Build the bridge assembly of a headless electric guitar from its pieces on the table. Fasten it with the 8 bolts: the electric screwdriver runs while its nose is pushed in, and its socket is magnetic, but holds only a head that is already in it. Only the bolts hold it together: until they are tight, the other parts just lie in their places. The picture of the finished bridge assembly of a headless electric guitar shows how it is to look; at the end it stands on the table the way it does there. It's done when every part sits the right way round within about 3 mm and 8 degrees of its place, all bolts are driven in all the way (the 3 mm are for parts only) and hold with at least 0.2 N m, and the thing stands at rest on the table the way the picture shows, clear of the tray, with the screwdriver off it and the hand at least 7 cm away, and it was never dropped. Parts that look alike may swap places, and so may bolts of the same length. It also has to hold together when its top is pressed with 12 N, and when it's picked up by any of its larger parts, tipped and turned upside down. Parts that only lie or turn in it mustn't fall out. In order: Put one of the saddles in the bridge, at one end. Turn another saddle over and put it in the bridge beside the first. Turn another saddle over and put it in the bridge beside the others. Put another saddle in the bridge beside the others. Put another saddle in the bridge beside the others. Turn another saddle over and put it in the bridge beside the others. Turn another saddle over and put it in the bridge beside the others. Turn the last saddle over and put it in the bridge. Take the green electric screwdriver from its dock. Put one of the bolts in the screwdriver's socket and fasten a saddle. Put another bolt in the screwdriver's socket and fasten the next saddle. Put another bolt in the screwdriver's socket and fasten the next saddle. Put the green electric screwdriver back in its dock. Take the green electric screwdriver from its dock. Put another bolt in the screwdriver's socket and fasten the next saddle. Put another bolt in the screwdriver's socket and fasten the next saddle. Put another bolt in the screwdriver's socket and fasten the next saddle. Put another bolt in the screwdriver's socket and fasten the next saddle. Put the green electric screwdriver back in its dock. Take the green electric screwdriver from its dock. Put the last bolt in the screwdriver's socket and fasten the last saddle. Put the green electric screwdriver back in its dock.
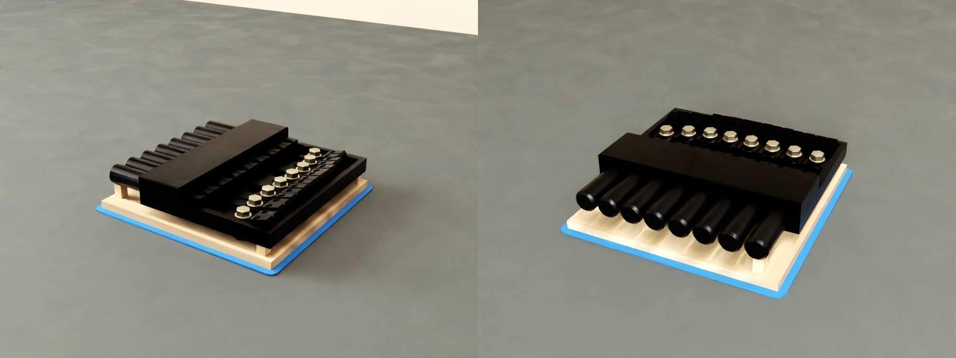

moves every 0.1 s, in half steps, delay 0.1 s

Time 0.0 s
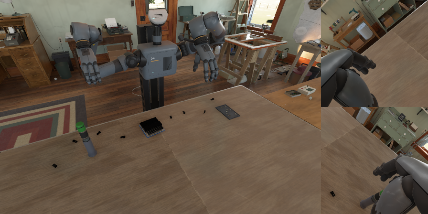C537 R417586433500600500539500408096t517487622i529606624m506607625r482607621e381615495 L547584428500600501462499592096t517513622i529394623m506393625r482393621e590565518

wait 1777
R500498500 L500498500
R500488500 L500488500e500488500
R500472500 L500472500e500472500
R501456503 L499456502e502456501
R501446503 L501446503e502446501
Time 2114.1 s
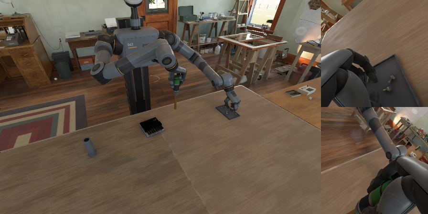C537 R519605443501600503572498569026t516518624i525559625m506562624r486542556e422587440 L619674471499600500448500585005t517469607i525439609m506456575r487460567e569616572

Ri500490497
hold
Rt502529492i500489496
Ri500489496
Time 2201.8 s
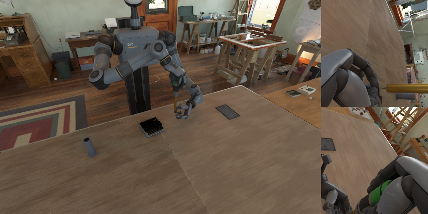C537 R522605440503600501588498453025t517518623i525559625m506562624r486543556e416597442 L519653440403487478487450586000t517461607i524451608m506456571r487459562e537641559

Ri500490496
Ri500490497
Ri500490497
Ri500490497
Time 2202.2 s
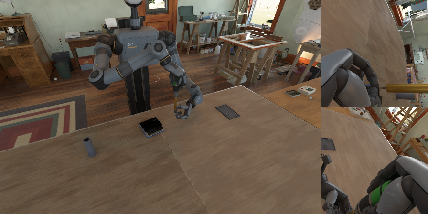C537 R522605440503600501588498453025t517518623i525559625m506562624r486543556e416597442 L519653440403487478487450586000t517461607i524451608m506456571r487459562e537641559

Ri500490496
Ri500490496
Ri500490496
Ri500490497
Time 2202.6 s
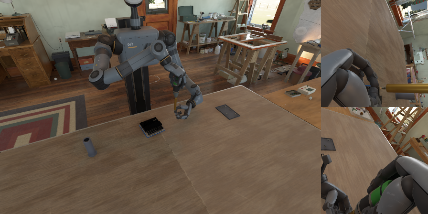C537 R522605440503600501588498453025t517518623i525559625m506562624r486543556e416597442 L519653440403487478487450586000t517461607i524451608m506456571r487459562e537641559

Ri500490497
Ri500490497
Ri500490496
Ri500490496
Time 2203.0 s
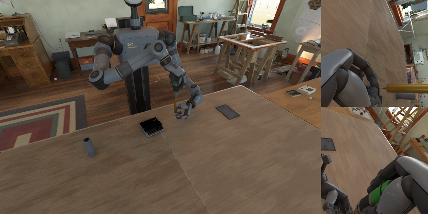C537 R522605440503600501588498453025t517518623i525559625m506562624r486543556e416597442 L519653440403487478487450586000t517461607i524451608m506456571r487459562e537641559

Ri500490496
Ri500490497
Ri500490497
hold
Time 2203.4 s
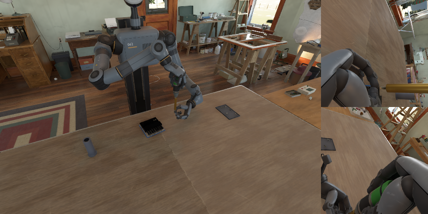C537 R522605440503600501588498453025t517518623i525559625m506562624r486543556e416597442 L519653440403487478487450586000t517461607i524451608m506456571r487459562e537641559

Ri500490496
Ri500490496
Ri500490496
Ri500490497
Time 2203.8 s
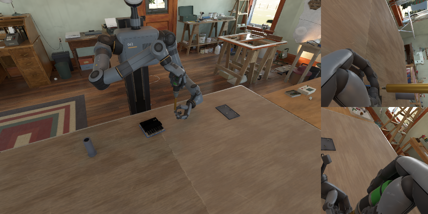C537 R522605440503600501588498453025t517518623i525559625m506562624r486543556e416597442 L519653440403487478487450586000t517461607i524451608m506456571r487459562e537641559

Ri500490497
hold
Ri500490496
Ri500490496
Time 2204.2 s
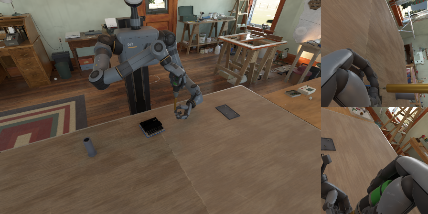C537 R522605440503600501588498453025t517518623i525559625m506562624r486543556e416597442 L519653440403487478487450586000t517461607i524451608m506456571r487459562e537641559

Ri500490496
Ri500490497
Ri500490497
Ri500490497
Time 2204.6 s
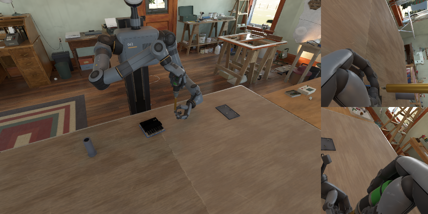C537 R522605440503600501588498453025t517518623i525559625m506562624r486543556e416597442 L519653440403487478487450586000t517461607i524451608m506456571r487459562e537641559

Ri500490496
Ri500490496
Ri500490496
Ri500490497
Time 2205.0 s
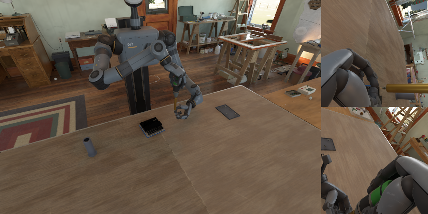C537 R522605440503600501588498453025t517518623i525559625m506562624r486543556e416597442 L519653440403487478487450586000t517461607i524451608m506456571r487459562e537641559

Ri500490497
hold
Ri500490496
Ri500490496
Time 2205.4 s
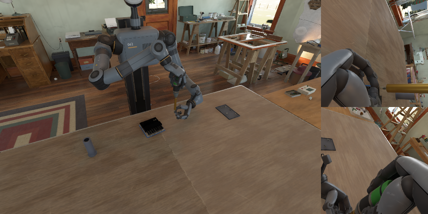C537 R522605440503600501588498453025t517518623i525559625m506562624r486543556e416597442 L519653440403487478487450586000t517461607i524451608m506456571r487459562e537641559

Ri500490496
Ri500490497
Ri500490497
Ri500490497
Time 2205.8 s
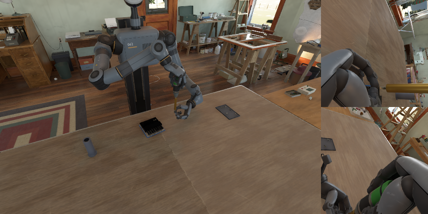C537 R522605440503600501588498453025t517518623i525559625m506562624r486543556e416597442 L519653440403487478487450586000t517461607i524451608m506456571r487459562e537641559

Ri500490496
Ri500490496
Ri500490496
Ri500490497
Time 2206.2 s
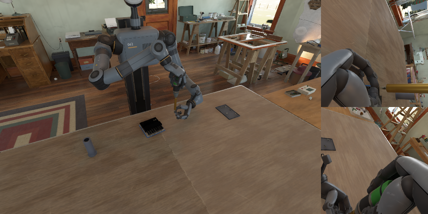C537 R522605440503600501588498453025t517518623i525559625m506562624r486543556e416597442 L519653440403487478487450586000t517461607i524451608m506456571r487459562e537641559

Ri500490497
hold
Ri500490496
Ri500490496
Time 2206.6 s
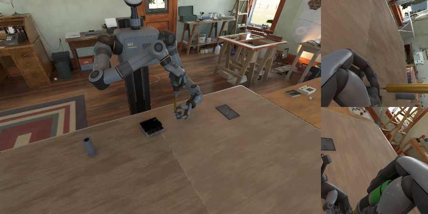C537 R522605440503600501588498453025t517518623i525559625m506562624r486543556e416597442 L519653440403487478487450586000t517461607i524451608m506456571r487459562e537641559

Ri500490496
Ri500490497
Ri500490497
Ri500490497
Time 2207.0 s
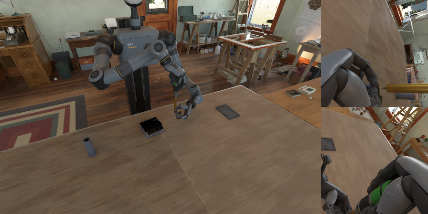C537 R522605440503600501588498453025t517518623i525559625m506562624r486543556e416597442 L519653440403487478487450586000t517461607i524451608m506456571r487459562e537641559

Ri500490496
Ri500490496
Ri500490496
Ri500490497
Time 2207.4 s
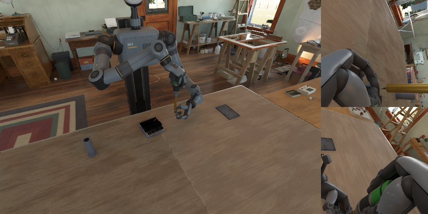C537 R522605440503600501588498453025t517518623i525559625m506562624r486543556e416597442 L519653440403487478487450586000t517461607i524451608m506456571r487459562e537641559

Ri500490497
Ri500490497
Ri500490496
Ri500490496
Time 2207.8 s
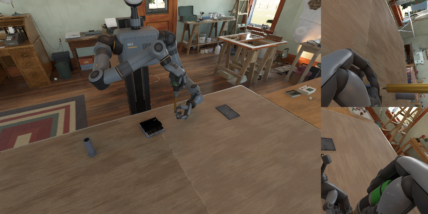C537 R522605440503600501588498453025t517518623i525559625m506562624r486543556e416597442 L519653440403487478487450586000t517461607i524451608m506456571r487459562e537641559

Ri500490496
Ri500490497
Ri500490497
Ri500490497
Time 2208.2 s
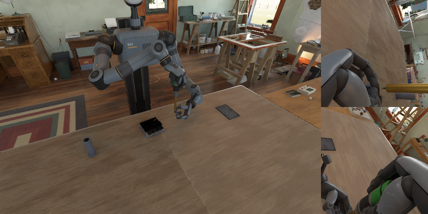C537 R522605440503600501588498453025t517518623i525559625m506562624r486543556e416597442 L519653440403487478487450586000t517461607i524451608m506456571r487459562e537641559

Ri500490496
Ri500490496
Ri500490496
Ri500490497
